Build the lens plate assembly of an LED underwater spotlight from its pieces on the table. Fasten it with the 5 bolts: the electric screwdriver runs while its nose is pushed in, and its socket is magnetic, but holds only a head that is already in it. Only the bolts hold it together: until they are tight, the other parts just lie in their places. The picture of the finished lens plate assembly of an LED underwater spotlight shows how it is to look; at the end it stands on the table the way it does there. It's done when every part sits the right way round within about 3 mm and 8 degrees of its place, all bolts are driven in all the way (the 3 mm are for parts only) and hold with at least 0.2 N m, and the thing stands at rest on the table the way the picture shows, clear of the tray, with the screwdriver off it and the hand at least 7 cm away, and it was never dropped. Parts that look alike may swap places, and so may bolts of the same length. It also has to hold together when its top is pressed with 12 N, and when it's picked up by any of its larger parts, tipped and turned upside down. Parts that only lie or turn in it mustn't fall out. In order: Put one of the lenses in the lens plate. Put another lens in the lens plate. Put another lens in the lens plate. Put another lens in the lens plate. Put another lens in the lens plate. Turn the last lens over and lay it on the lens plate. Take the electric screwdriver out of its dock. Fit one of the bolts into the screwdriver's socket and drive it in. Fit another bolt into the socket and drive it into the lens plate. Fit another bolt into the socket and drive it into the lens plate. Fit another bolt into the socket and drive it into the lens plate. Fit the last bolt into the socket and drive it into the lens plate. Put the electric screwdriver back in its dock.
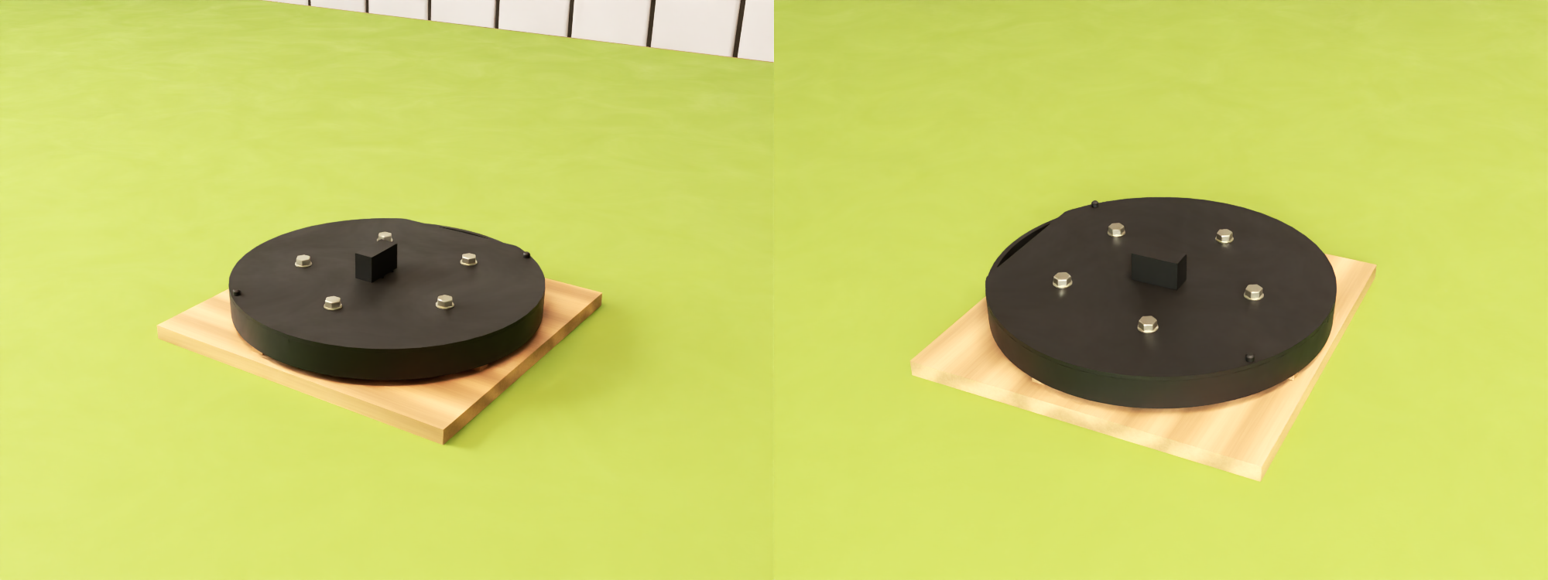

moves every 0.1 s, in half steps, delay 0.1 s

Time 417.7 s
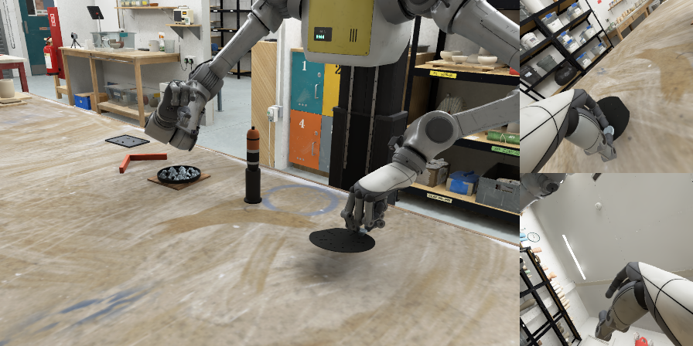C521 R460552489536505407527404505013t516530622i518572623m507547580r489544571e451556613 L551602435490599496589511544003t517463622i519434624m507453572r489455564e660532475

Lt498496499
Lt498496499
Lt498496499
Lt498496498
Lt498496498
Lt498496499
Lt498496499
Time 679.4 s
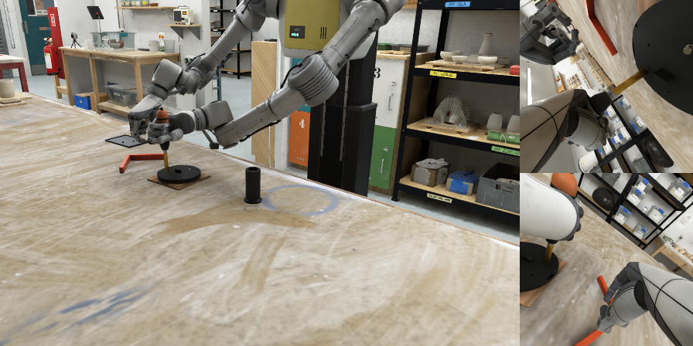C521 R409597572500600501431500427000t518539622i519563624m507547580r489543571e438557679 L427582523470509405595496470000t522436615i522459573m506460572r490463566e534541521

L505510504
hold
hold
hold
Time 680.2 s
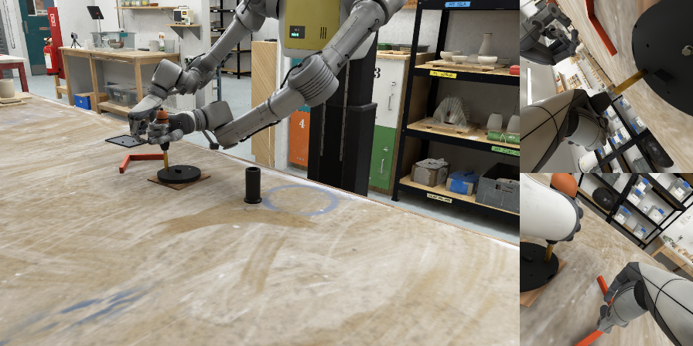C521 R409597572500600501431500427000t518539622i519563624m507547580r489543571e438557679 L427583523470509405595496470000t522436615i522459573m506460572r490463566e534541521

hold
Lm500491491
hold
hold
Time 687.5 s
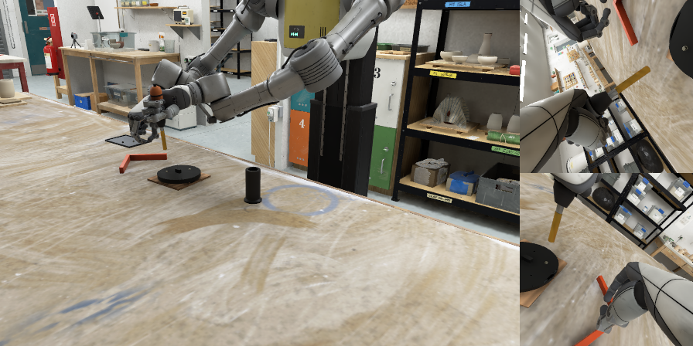C521 R409598572500600501431500427000t518539622i519563624m507547580r489543571e438557679 L426567519472521407595496470000t522436615i522459573m506460572r490463566e534530512

hold
hold
Lm501491491
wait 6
Lm500490491
hold
hold
hold
hold
Lm499490492
hold
hold
Li500492487
hold
hold
Lm500491491
hold
hold
hold
Li501492487
hold
L504494502
R499496502500496500500 L504486502500502500500m501491491
R496494505500492500500 L506476500499502502500
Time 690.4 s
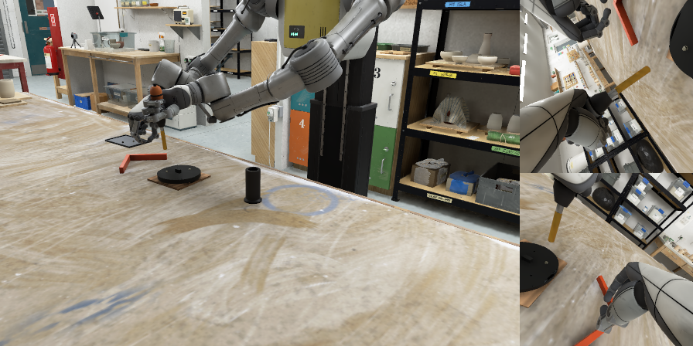C521 R408597573500600501432501427000t518539622i519563624m507547580r489543571e438556679 L426566519471521407595495470000t522436615i522459573m506460572r490463566e534530512

R492492508501488498500 L508464501497502501500
R491490511501482498500 L510450502496500500500e497474486
R485486515501476498500 L511436505495500502500
R478484517502472496500 L510426506494502504500
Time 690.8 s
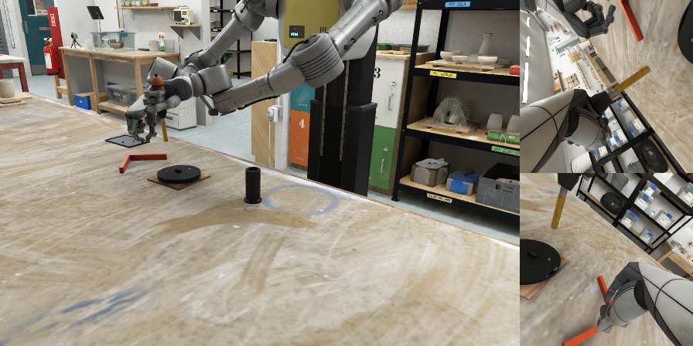C521 R406596575501600501442502419000t518539622i519563624m507547580r489543571e434551683 L427556520470517406595495469000t522436615i522459573m506460572r490463566e535525509

R474484520500468494500 L511424505494502504500e497464481
R474482520500464494500 L513426501493502501500m500490492
R476482522500464496500 L513434501493500501500
R476482520500464496500 L511440505495500502500
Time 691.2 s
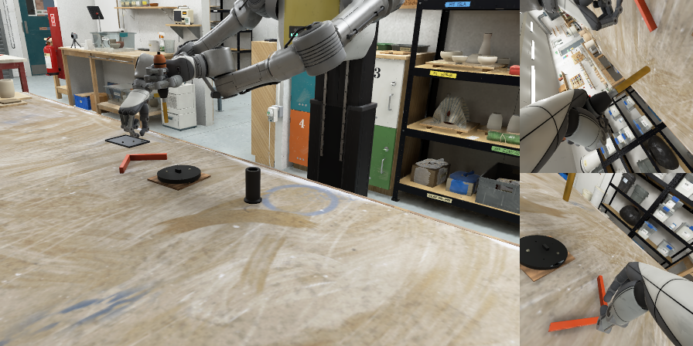C521 R400593579504600503464504407000t518539622i519563624m507547580r489543571e426539688 L429542520468512406594495467000t522436615i522459573m506460572r490463566e535518505

R477484523502464494500 L509448504495500502500
R477482523502464494500 L508452501497502503500m499491491e497472492
R476482522500464494500 L508462501497502501500
R474480521500464494500 L508468501497500501500
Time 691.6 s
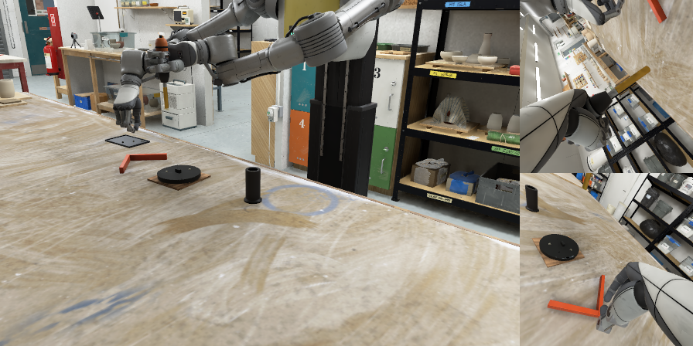C521 R395590584507600505489506401000t518539622i519563624m507547580r489543571e419526689 L430532521466508406594495466000t522436615i522459573m506460572r490463566e535513503

R474480521502464494500 L506476500
R474482521502464494500 L504482500
R474482521502464494500 L504490502500500500500
R476484522500464494500 L504494502
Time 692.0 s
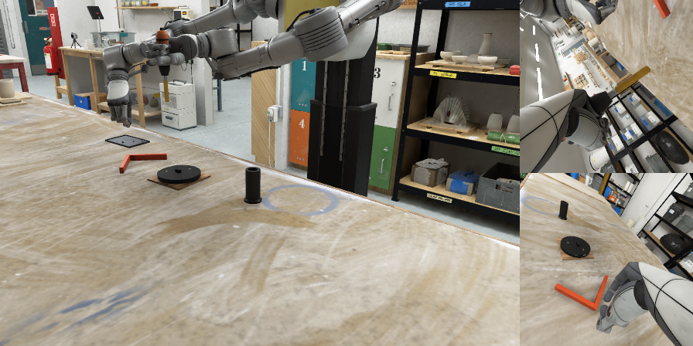C521 R389587589508599508516507401000t518539622i519563624m507547580r489543571e416520686 L430529521467507406594495466000t522436615i522459573m506460572r490463566e535511502

R478490526500464496500
R478500532499464497500
R478508536498464499500 Lm500490492
R479516541497464501500
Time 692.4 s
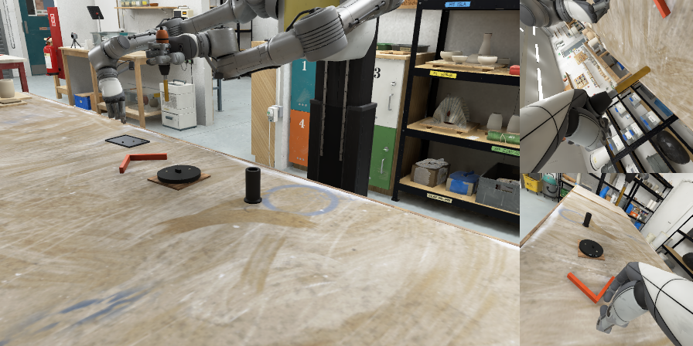C521 R384587595508599509541505409000t518539622i519563624m507547580r489543571e414519683 L430529521467507406594495466000t522436615i522459573m506460572r490463566e535511502

R478520543495464502500
R477522545495462502500
R477522545496462500500
R477520545497464503500
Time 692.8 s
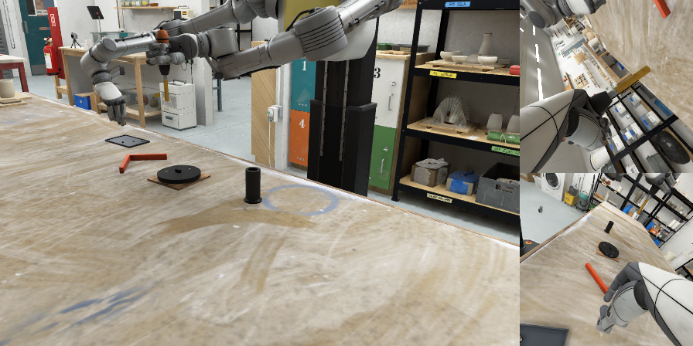C521 R378592604505600506564502423000t518539622i519563624m507547580r489543571e414521679 L430529521467507406594495466000t522436615i522459573m506460572r490463566e535511502

R479520545497464503500
R479522545497464503500 Lm501491491
R480520544497466501500
R479518539497468503500
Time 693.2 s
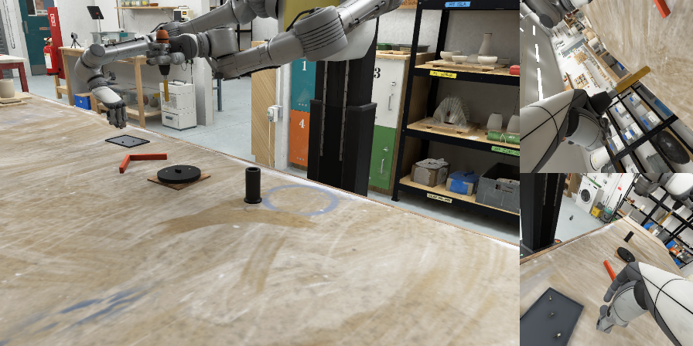C521 R373597613503600503581500441000t518539622i519563624m507547580r489543571e414523674 L430529521467507406594495466000t522436615i522459573m506460572r490463566e535511502

R483516536497470503500
R485514535497472501500
R489514532499474502500
R488512528499478502500 Lm500491491
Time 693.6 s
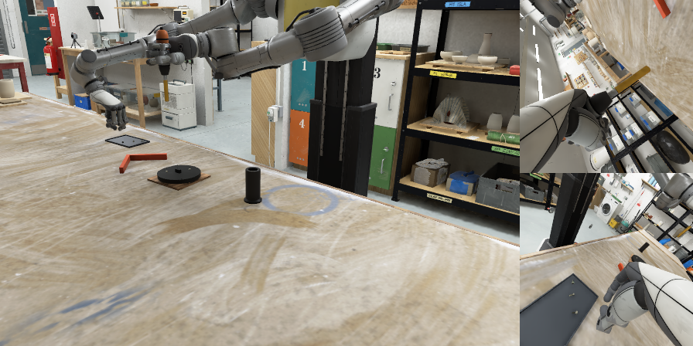C521 R369601621501600500591499459000t518539622i519563624m507547580r489543571e413524668 L430529521467507406594495466000t522436615i522459573m506460572r490463566e535511502

R491512522499482502500
R494514519499484502500
R497518512499490502500
R500520506 Lm499490492
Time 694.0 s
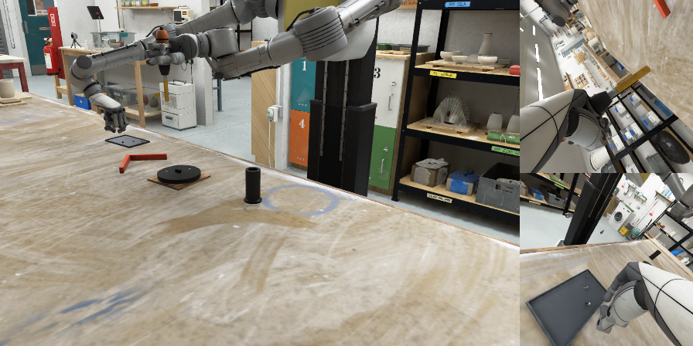C521 R366605624501600499595499470000t518539622i519563624m507547580r489543571e413524663 L430529521467507406594495466000t522436615i522459573m506460572r490463566e535511502

R505520504501498503500
R506512502
hold
hold
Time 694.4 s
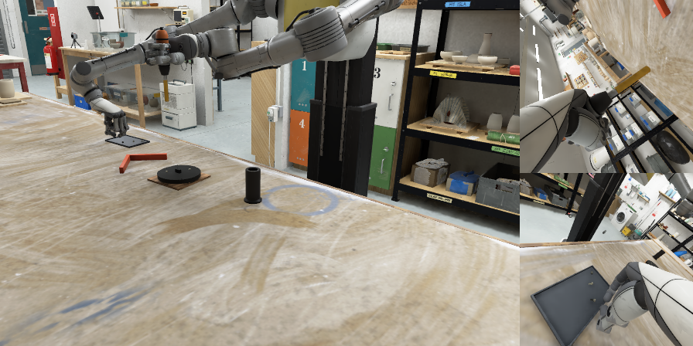C521 R366608625500600499596500471000t518539622i519563624m507547580r489543571e413526661 L430529521467507406594495466000t522436615i522459573m506460572r490463566e535511502

hold
hold
Lm500491491
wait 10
Lm501490491
hold
hold
hold
hold
hold
Lm500490492
hold
hold
R507498503 Lm499491491
R510502508500498500500
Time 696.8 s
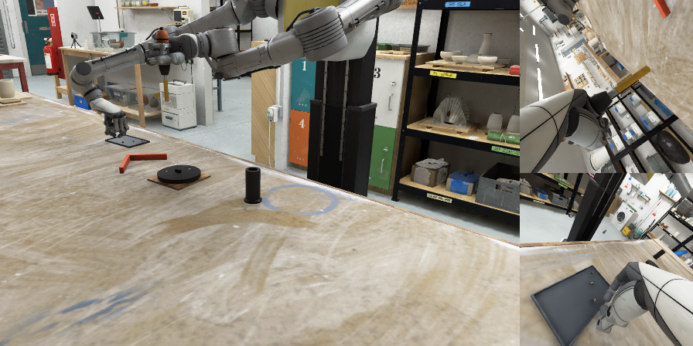C521 R366608625500600499596500471000t518539622i519563624m507547580r489543571e414526661 L430529521467507406594495466000t522436615i522459573m506460572r490463566e535511502

R514506514500496500500
R518508518500494500500
R518510518500494500500
R517510516500496500500 Li500492486
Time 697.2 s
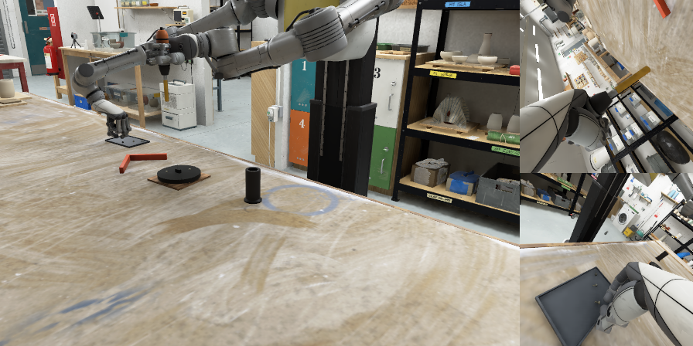C521 R368610628500600499597500474000t518539622i519563624m507547580r489543571e414527665 L430529521467507406594495466000t522436615i522459573m506460572r490463566e535511502

R512512512500498500500
R508514506
R506512500
R504508500 Lm500490492
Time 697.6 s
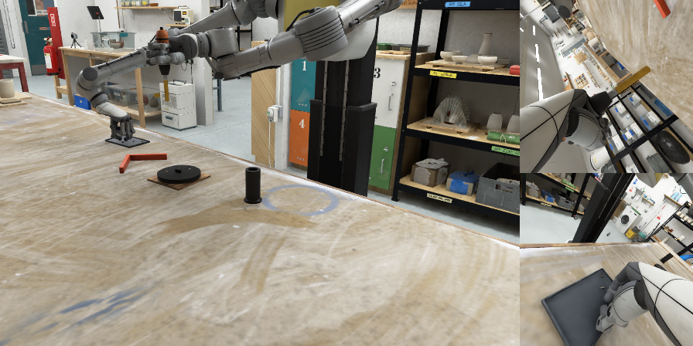C521 R370614630500600499597499475000t518539622i519563624m507547580r489543571e415529665 L430529521467507406594495466000t522436615i521459573m506460572r490463566e535511502

hold
hold
R504502502
Li501492487
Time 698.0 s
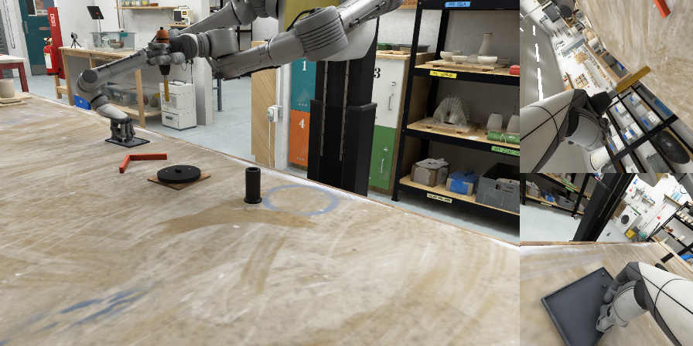C521 R370614630501600499597499475000t518539622i519562623m507547580r489543571e415529664 L430529521467507406594495466000t522436615i521459573m506460572r490463566e535511502

hold
Ri500502502 Lm501491491
Rt500503500i500498501
Rt500504500i500497501
Ri500496501
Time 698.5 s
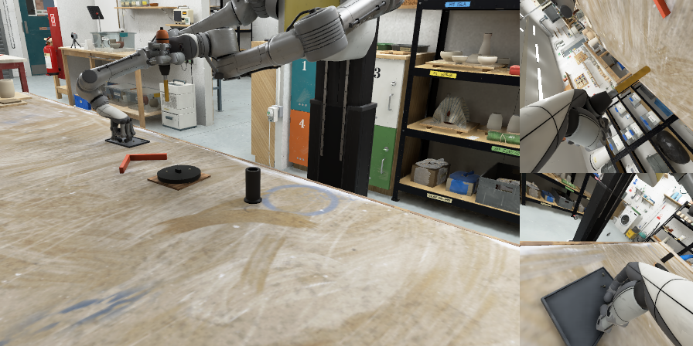C521 R370614630501600499597499475000t518541622i519561623m507547580r489543571e415529663 L430529521467507406594495466000t522436615i522459573m506460572r490463566e535511502

Rt500504500i500496501
R504500502t500504500i500497501 Lm500490492
Rt500501500i500499501
Rt500503499i500498499
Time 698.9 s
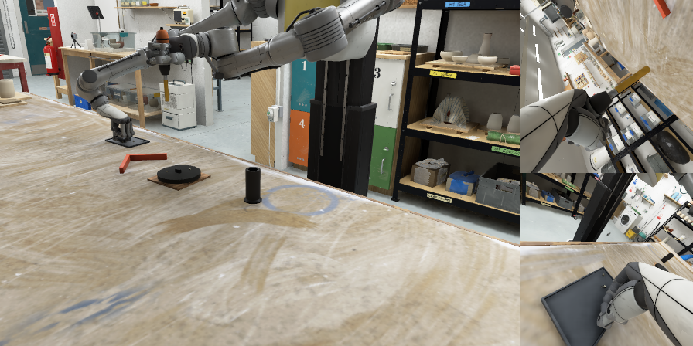C521 R370614630501600499597499475000t519544622i519558623m507547580r489543571e415529664 L430529521467507406594495466000t522436615i522459573m506460572r490463566e535511502

Rt501506498i501495498m500500497r500500497
Rt501507497i501494497
R504494502t500506498m500500496r500500497 Lm499491491
Rt500506498m500500497r500500497
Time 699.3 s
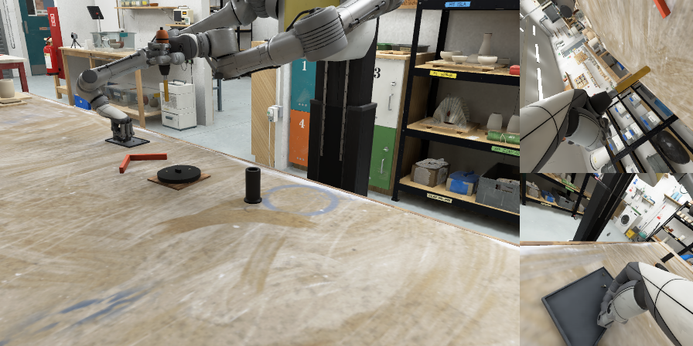C521 R370614630500600499597499475000t519545622i520557623m507547577r489543568e415529664 L430529521467507406594495466000t522436615i522459573m506460572r490463566e535511502

R506500500t500506498m500500497r500500497 Lr499492493
Rt500506498m500500497r500501497
R506500500t500506498m500500497r500501497
Rt500506498m500500497r500501497
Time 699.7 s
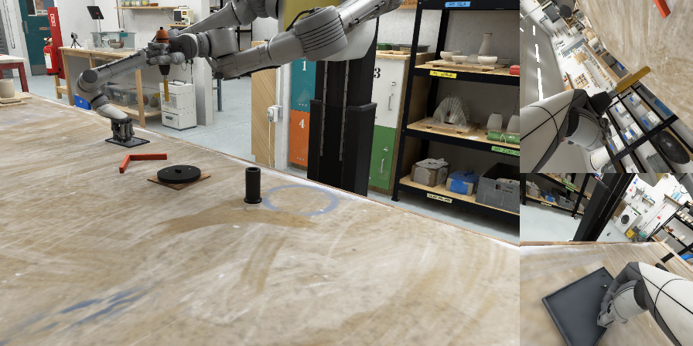C521 R370614630500600499597500475000t519545622i520557623m507547573r489544564e415529664 L430529521467507406594495466000t522436615i522459573m506460572r490463566e535511502

Rt500506498m500500497r500501497
Rt500506498m500500497 Lm500490492
Rt500506498m500501497r500501498
Rt500506498r500502499
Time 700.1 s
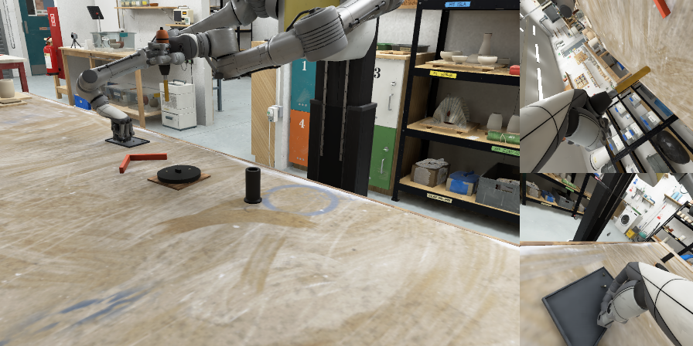C521 R370614630500600499597499475000t519545622i520557623m507548569r489545561e415529664 L430529521467507406594495466000t522436615i522459573m506460572r490463566e535511502

Rt500506498
Rt500506498
Rt500506498
Rt500506498
Rt500506498
Rt500506498
Rt500506498 Lm501491491
Rt500506498
Rt500506498
Rt500506498
Rt500506498
Rt500506498
Rt500506498 Lm500490492
Rt500506498
Rt500506498
Rt500506498
Rt500506498
Rt500506498 Lm499491491
Rt500506498
Rt500506498
R504498500t500506498
R504490500t500506498e495492496 L503498493
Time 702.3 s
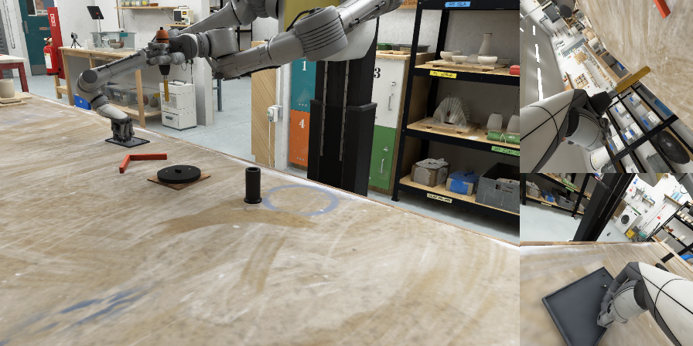C521 R370614630500600499597499475000t519545622i520557623m507548568r489547560e415529664 L430529521467507406594495466000t522436615i522459573m506460572r490463566e535511502

R504478500t500506498 L500498485
R502460501501500503500t500505497 L496496474
R497450501500502504500t500505497 L494496467
R482456497503506514500t500505497 L495496465m500490492e508488490
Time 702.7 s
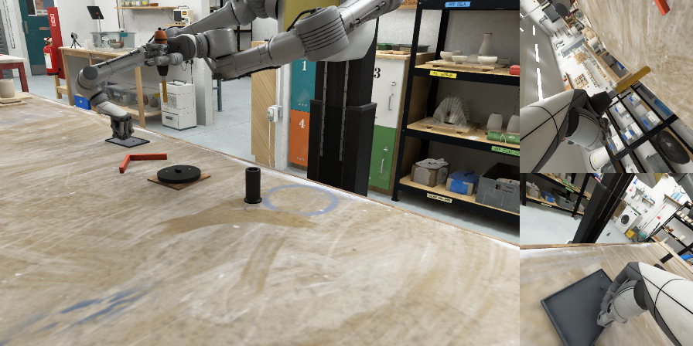C521 R369609629499600500597501475000t519545622i520557623m507548568r489547560e414525670 L429529517467507406594495467000t522436615i522459573m506460572r490463566e537511501

R467470491506512522500t500506498 L495496465
R458478487507514529500t500506498i501495498 L493496469r500491493
R454482485507516531500t500506498 L494498474
R452482486508516534500t500506498 L499496482
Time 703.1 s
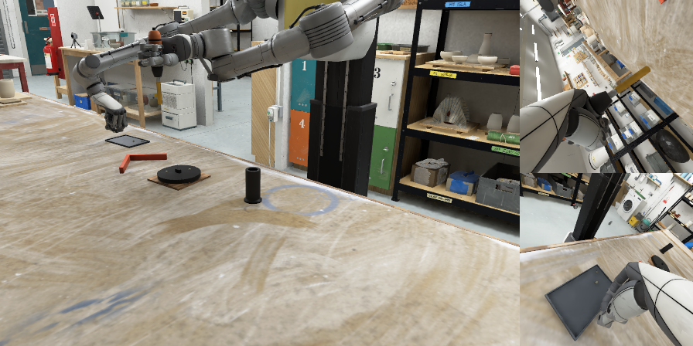C521 R361604628483598505593518468000t519545622i520557623m507548568r489547560e413522673 L427529510467507406594495467000t522436615i522459573m506460572r490463566e538509499

R450482484505516535500t500506497 L501496487
R450480479502516536500t500506497
R450476475498516536500t500505497 Lr499492493
R450470470494516534500t500505497 Lm501491491
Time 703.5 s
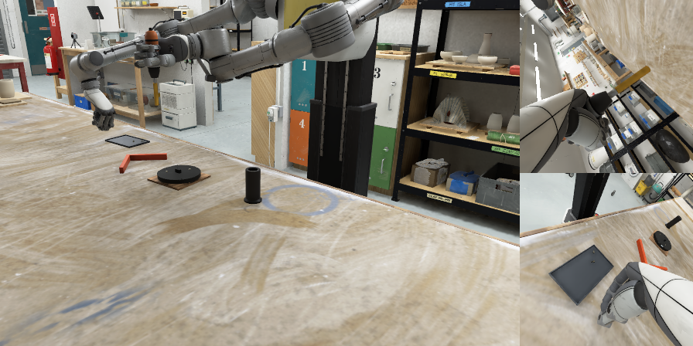C521 R349600624461591512582540458000t519545622i520557623m507548568r489547560e413520674 L427529508467507406594495467000t522436615i522459573m506460572r490463566e539509499

R450468468492516536500t500506497
R449466468492514536500t500506497
R451468467490514535500t500506497
R456464460485512535500t500506497e499498497
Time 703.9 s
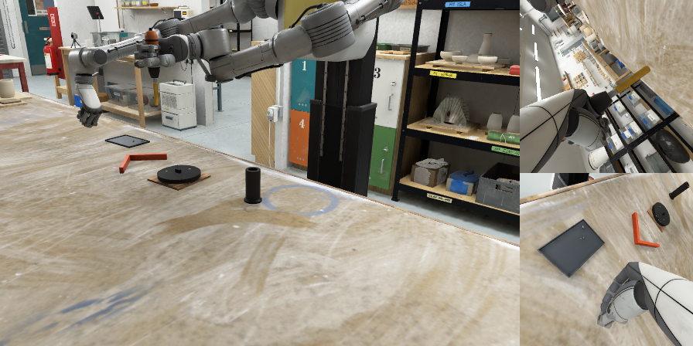C521 R337593617442580513565555447000t519545622i520556623m507548568r489547560e412519675 L427529508467507406594495466000t522436615i522459573m506460572r490463566e539509499

R461458453483510534500t500506497
R465454449480508533500t500506497 Li500492488m500490492
R467454443478506532500t500506497
R470452442475506533500t500506498
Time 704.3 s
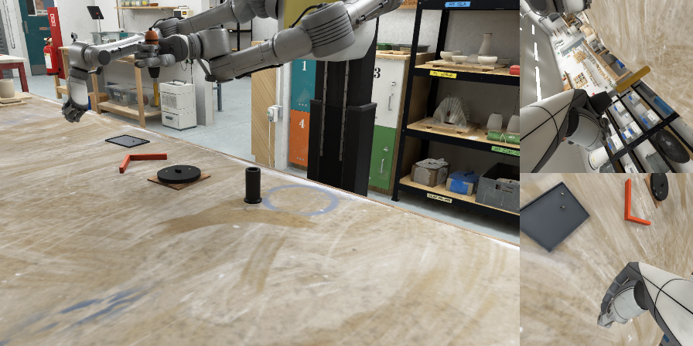C521 R327585607426567509547561436000t519545622i520556623m507548568r489547560e412520675 L427529508467507406594495466000t522436615i521459573m506460572r490463566e539509499

R475452442476504531500t500506498
R482450438472500530500t500506497
R491448438471498527500t500506497 Lm499491491
R501448435469494526500t500506497
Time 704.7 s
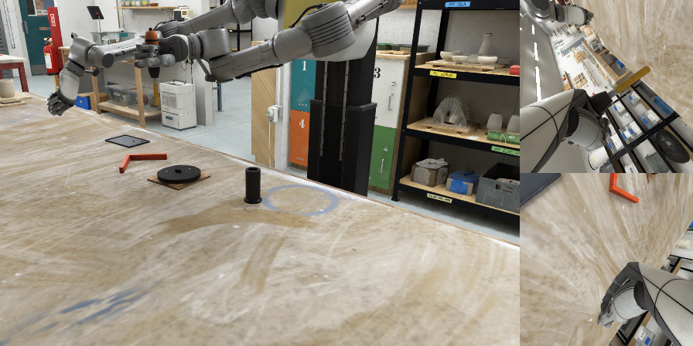C521 R321575594414551501533556424000t519545622i520556623m507548568r489547560e414523674 L426529508467507406594495466000t522436615i521459573m506460572r490463566e539509499

R504446434470492524500t500506497
R511448433468490524500t500506497
R518450432467488521500t500506497
R529454432468484519500t500506497
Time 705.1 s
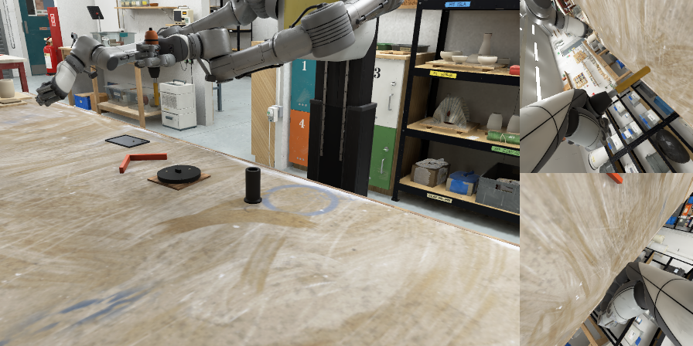C521 R322564579408536486529543415000t519545622i520556623m507548568r489547560e416529672 L427529508467507406594495466000t522436615i521459573m505460572r490463566e539509499

R539456432470482515500t500506497
R545456430470478514500t500506497 Li501492487
R548458431470476514500t500506497 Lm500490491
R556464433473474513500t500505497
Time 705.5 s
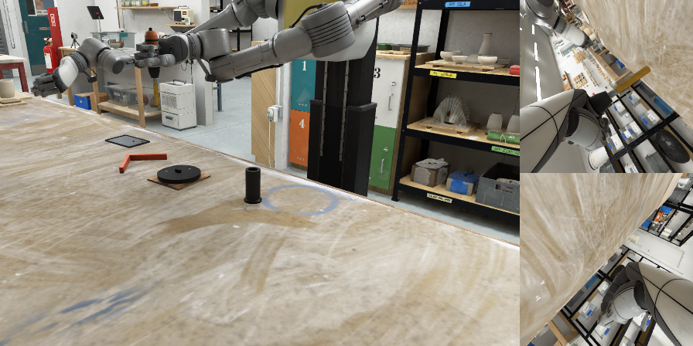C521 R328554564408521468538528412000t519545622i520556623m507548568r489547560e418534670 L427529508467507406594495466000t522436615i521459573m505460572r490463566e539509499

R564470436475472509500
R572478441478470506500t500506498
R580486449481468503500 Lm501490492
R585490451482466501500
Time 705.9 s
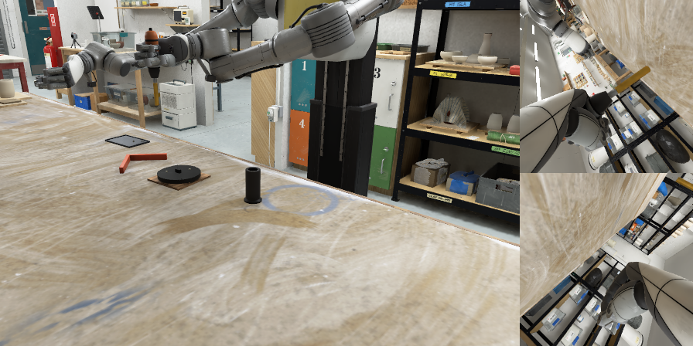C521 R342549550415509448553516417000t519545622i520556623m507548568r489547560e417532671 L427529508467507406594495466000t522436615i522459573m506460572r490463566e539509499

R587492452482464501500t500506497i501495497
R590498455487464501500t500505497 Lr499492492
R592502462489464500500t500505497e469432481
R593510470493464497500
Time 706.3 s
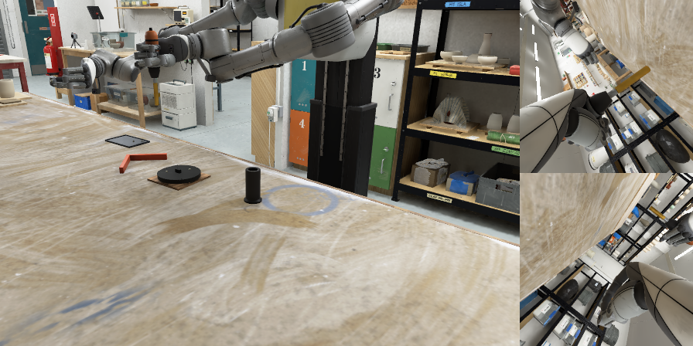C521 R360548539431502428572507431000t519545622i520556623m507548568r489547560e413522670 L427529508467507406594495466000t522436615i522459573m506460572r490463566e539509499

R594518477497464497500 Lm500491491
R599524481500462496500
R599526481500462496500
R596526482502462496500
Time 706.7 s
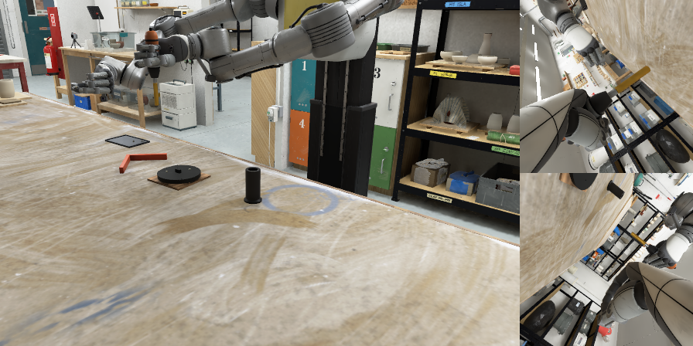C521 R380552533451501413587503451000t519545622i520556623m507548568r489547560e410515666 L427529508467507406594495466000t522436615i522459573m506460572r490463566e539509499

R596528484502462496500
R594530494504464495500 Lm499490492
R591536506509464495500e494482463
R585540514511466494500
